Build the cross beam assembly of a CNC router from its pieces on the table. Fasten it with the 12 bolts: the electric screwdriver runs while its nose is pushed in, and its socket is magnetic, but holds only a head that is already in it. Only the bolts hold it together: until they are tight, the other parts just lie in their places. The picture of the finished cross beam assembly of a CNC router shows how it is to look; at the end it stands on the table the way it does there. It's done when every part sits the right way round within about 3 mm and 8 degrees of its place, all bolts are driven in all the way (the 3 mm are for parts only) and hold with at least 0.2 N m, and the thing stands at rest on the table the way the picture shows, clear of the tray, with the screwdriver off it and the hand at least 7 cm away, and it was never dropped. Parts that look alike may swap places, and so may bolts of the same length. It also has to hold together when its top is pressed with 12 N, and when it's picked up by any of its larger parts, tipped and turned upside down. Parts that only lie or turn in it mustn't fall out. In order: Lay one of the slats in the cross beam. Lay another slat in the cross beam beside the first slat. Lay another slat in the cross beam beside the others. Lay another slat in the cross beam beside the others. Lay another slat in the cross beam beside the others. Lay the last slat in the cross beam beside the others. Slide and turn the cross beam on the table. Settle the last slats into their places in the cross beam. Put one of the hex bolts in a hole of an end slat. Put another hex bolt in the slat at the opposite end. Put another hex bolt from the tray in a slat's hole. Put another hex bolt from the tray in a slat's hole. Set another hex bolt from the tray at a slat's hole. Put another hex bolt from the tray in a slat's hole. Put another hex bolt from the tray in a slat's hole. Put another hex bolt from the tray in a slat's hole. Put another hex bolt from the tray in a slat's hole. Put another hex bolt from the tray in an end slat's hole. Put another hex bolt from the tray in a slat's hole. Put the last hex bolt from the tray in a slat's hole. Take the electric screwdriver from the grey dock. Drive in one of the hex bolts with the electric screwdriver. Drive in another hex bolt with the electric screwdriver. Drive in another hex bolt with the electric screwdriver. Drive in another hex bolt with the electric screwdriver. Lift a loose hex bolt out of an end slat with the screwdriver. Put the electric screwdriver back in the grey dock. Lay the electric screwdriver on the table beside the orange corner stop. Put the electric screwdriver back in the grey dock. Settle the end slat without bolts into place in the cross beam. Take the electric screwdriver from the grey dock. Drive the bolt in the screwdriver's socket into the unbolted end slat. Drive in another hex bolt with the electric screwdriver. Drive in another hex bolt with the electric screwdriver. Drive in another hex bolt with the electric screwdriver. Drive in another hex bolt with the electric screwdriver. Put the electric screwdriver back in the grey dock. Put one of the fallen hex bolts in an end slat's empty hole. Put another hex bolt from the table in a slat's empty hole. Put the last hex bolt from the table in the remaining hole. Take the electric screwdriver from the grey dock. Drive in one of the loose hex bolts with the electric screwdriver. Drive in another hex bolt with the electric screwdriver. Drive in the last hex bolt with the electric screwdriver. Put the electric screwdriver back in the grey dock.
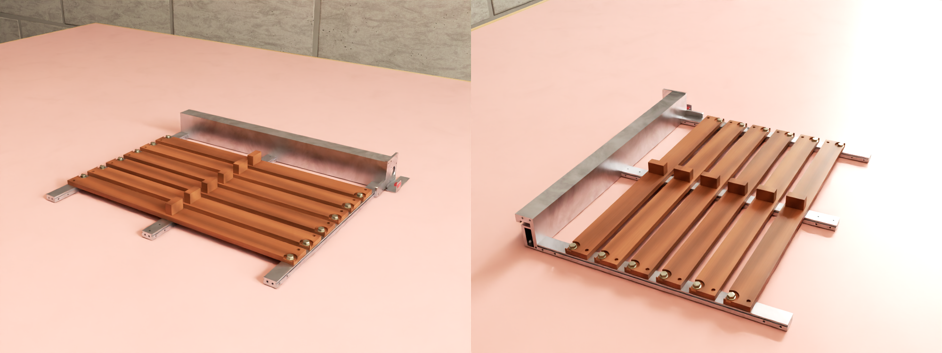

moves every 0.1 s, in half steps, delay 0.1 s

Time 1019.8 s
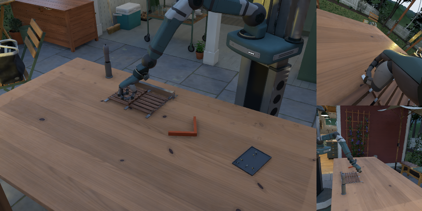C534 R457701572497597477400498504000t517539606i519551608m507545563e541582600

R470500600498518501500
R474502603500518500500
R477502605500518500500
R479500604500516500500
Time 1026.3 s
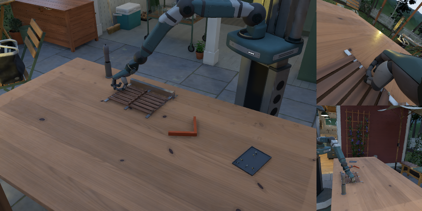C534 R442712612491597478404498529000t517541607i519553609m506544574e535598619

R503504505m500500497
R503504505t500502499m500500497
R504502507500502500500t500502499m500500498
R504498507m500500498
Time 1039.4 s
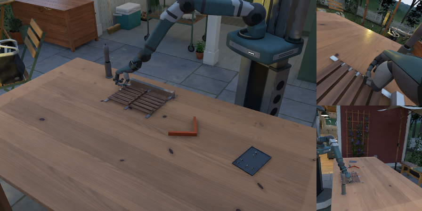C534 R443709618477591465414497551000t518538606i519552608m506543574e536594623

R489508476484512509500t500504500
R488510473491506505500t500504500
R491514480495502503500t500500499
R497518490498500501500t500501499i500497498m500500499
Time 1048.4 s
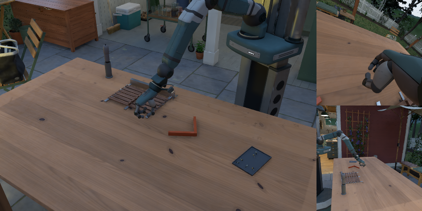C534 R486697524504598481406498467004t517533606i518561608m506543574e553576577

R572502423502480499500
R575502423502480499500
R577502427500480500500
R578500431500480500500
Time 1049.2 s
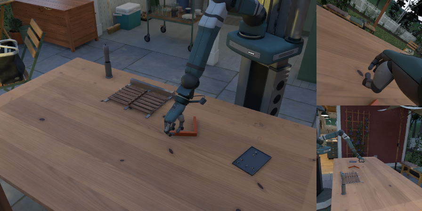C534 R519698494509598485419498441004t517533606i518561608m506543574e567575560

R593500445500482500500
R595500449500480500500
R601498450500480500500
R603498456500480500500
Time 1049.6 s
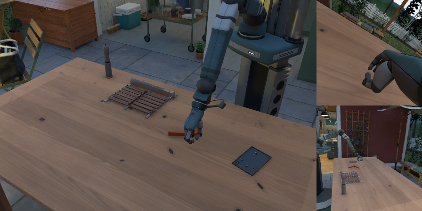C534 R539698482511598486429498430004t517533606i518561608m506543574e576574554

R603498458500480500500
R600500462499482498500
R596500467501484497500
R590498472500484500500
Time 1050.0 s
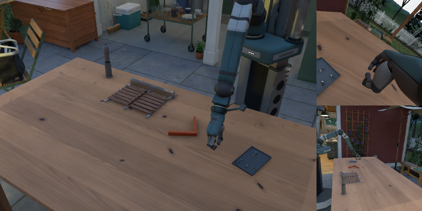C534 R560698474513598488440498420004t517533606i518561608m506543574e586572549

R577500479500486500500
R564508484500488500500
R544520490500492500500
R524528494500496500500
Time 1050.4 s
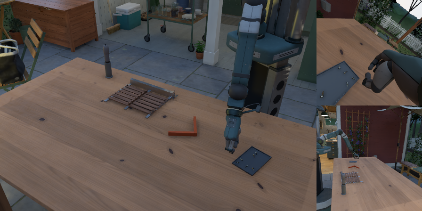C534 R575699470514599490448498415004t517533606i518561608m506543574e594572546

R510522497
hold
R503500501
hold
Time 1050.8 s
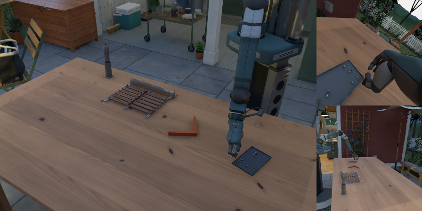C534 R577702469514598490449498414004t517533606i518561608m506543574e595576544

hold
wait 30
Rt500499500i499501499
R507502508504500498500t499487500i498513499
R518508520509502495500t498482506i497523509
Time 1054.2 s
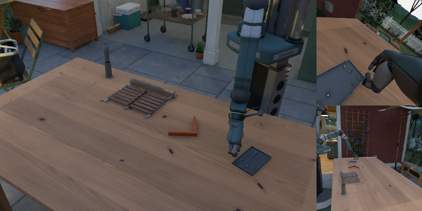C534 R578702470514598490449499414005t517532606i518562608m506543574e595575544

R530510531511502492500t499480514i498530518
R539510538515502490500t500477517i499520515
R538514541514502492500t502483511
R532518538507498496500t500491504i500502501
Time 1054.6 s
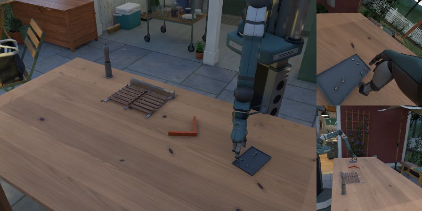C534 R585705477520598499448510415048t516505623i515593625m506543574e597573544

R520522525t499498500i500501500
R511524512t499499500
R505518504t499499500
hold
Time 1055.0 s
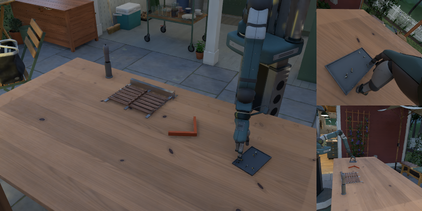C534 R588709482521598501449512415054t516500624i515594625m506543574e599575543

R502500499
R504498500
R505500502500498500500
R505498502
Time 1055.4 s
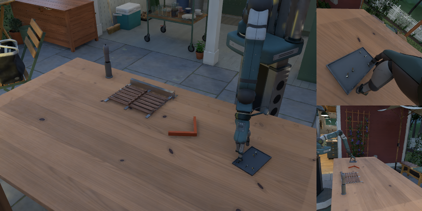C534 R589710482521598501449512415054t515500624i515594625m506543574e599575543

R505498502
R507500501
R507500501
R504500500500498500500
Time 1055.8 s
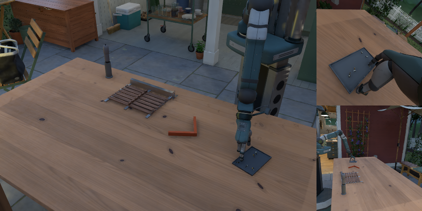C534 R590710482521598501450512414054t515500624i515594625m506543574e600575543

R505500502
R506500503
hold
R504500503
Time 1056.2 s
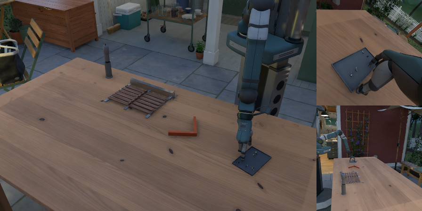C534 R592710483521598501450512414054t515500624i515594625m506543574e600575543

R504496503
R500492500
R499488498
R497484499t500501500i500499500
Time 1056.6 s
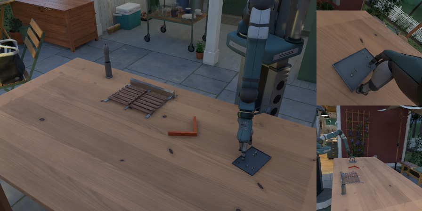C534 R592709483521598501450512414054t515500624i515594625m506543574e600574543

R490486494496504500500t500506498i500491493
R478492489488510499500t500511491i500488487
R470500487483514498500t500513484i501487483
R471504488479514500500t500510485i501490489
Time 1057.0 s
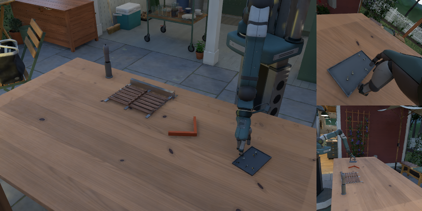C534 R589706481521598494446507416038t516509619i515582616m506543574e600573544

R475508491482512501500t501510490i501490495
R477514492488508499500t501511496i501490499
R484512495t501510499i501488500
R493506499497502499500t501509500i501495500
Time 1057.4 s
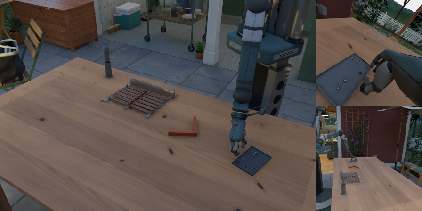C534 R584708478521596483440499420019t517522607i517569608m506543574e596576543

Rt501506500i501495500
R500500500500500500500t501504500i501496500
Rt499496499i500497499
Rt500498498i501495498m500500498
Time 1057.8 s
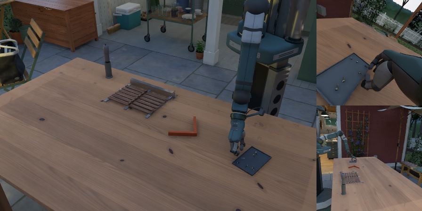C534 R583709478521596482440498420008t518530607i518562608m506543574e596577543

Rt500502498i501494497m500500497
Rm500500497
Rt500504499i500497499m500500497
Rt501503499i500499500m500500497
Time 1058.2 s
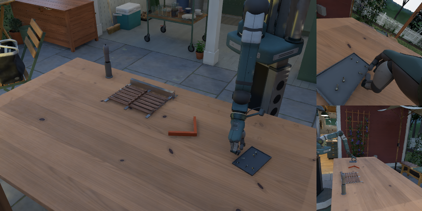C534 R583709478521596482440498420004t517531605i519556605m507543571e596577543

Rt500502501i499505503m500500502
Rm500499504
Rt500500502
Rm500500502
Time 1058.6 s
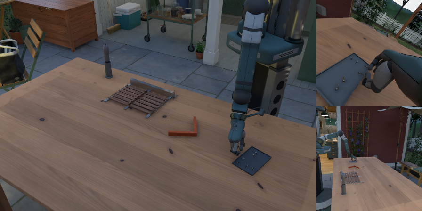C534 R583709478521596482440498420003t518533606i518560608m507542572e596577543

Rm500501501
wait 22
R504506495500498500500
R511514487498496501500
R513522486498496501500
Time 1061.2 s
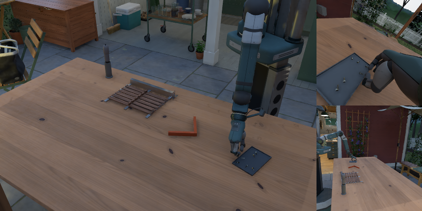C534 R584710477521596482440498420004t518533607i518561608m507543574e596578543

R511528487498496501500
R507526492
R503520496
R500512500
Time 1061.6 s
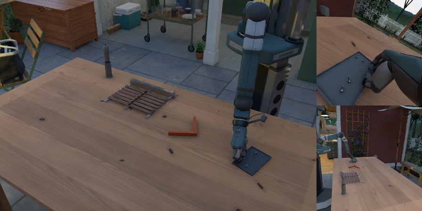C534 R586715475521596481442497418004t518533607i518561608m507543574e597584540

R499510503500500500500
Rt500501500i500499500
R502508504t500505500i500496501
Ri500496501
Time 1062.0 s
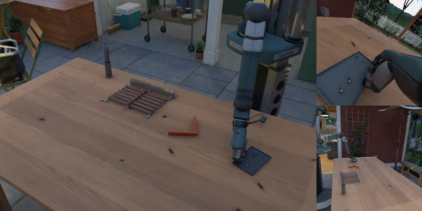C534 R586715474520596480442495418003t518533607i519560607m507543574e597585540

Ri500496501
Ri500496501
Rt500501500i501495500
Rt500502500
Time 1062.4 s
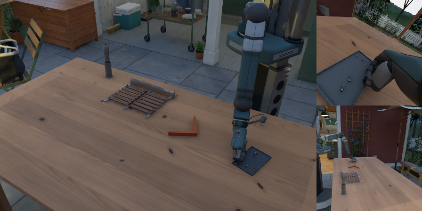C534 R586716475521596481442496418000t518538606i519553609m507543574e597585540

Rt499503500
Rt500504500
Rt500499500i500499499
Rt500501499i500497498
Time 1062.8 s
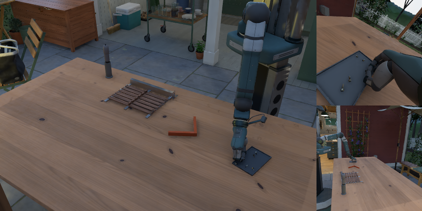C534 R586716475521596481442497418000t518539606i519552609m507543574e597585540

Rt500503498i501495497m500500497
Rt500505497i501494496
Ri501494497m500500497
Rm500500497
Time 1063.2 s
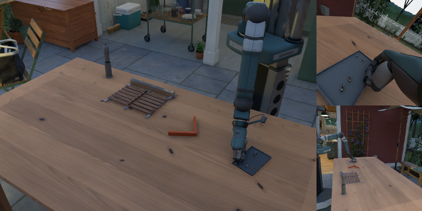C534 R586716475521596481442497418000t518539606i519551608m507543571e597585540

Rm500500497
Rm500500497
Rm500500497
Rm500500497
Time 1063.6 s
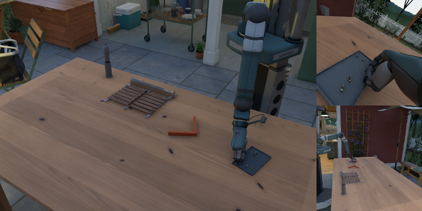C534 R586716475521596481442497418000t518539606i520551608m507543567e597585540

Rm500500497
Rm500500497
Rm500501498
hold
R500502500m500501499
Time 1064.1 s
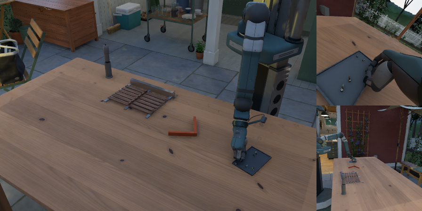C534 R586716475521596481442497418000t518539606i520551608m507544563e597585540

R500498500
R500494500
R501488502
R499486503
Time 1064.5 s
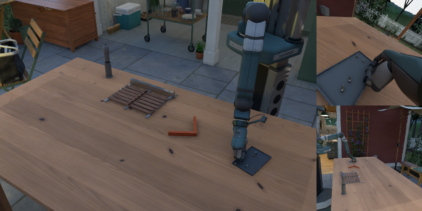C534 R586715475521596481442497418000t518538606i520551608m507545563e597584540

R498486501
R500490500
hold
hold
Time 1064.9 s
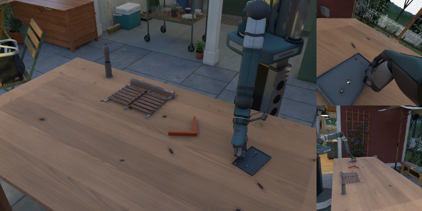C534 R586713475521596481442496418000t518538606i520551608m507545563e597582541

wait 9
R500488500
R498468501
R481452503500504500500
R454448507500508500500
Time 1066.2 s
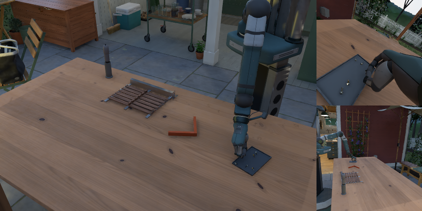C534 R586710475521596481442496418000t518538606i520551608m507545563e598579542

R426460510502514499500
R407480514502516499500
R397494519501518502500
R393500526501520502500
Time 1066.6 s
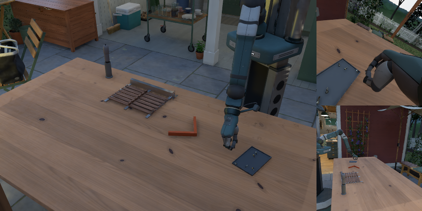C534 R571701477519596480435497424000t518538606i520551608m507545563e591573546

R394500530500520500500
R395500534500520500500
R397498537501518502500t501506497
R401498540501518502500
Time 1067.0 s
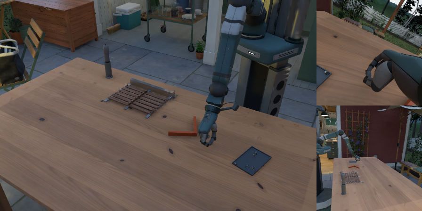C534 R549701482516596477424497435000t518538606i520551608m507545563e581574551

R406498544500518500500
R406498549500518500500
R407500555500518500500
R406500557501518502500
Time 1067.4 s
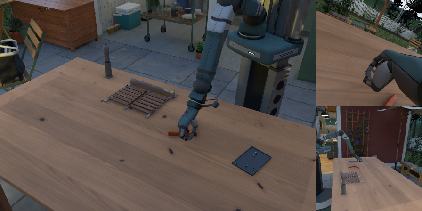C534 R526701493512596476415497447000t518538606i520551608m507545563e569576559

R407502559501518502500
R409502563502518499500
R413502565502518499500
R416500568500518500500
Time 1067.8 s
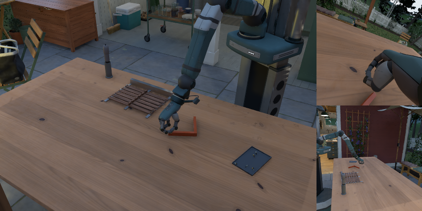C534 R509701504509596475409498458000t518538606i520551608m507545563e562577564

R420500570501518502500i501495497
R423500571501518502500
R426500574500518500500
R428498577500518500500
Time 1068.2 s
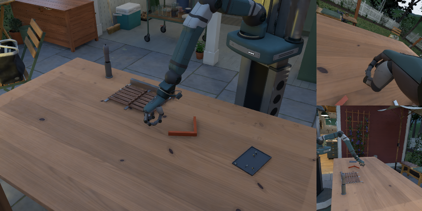C534 R491701518506597474404498470000t518539606i520551608m507545563e555579572

R427498580501516502500
R429502584501516502500
R433504586500518500500
R437502590502518499500
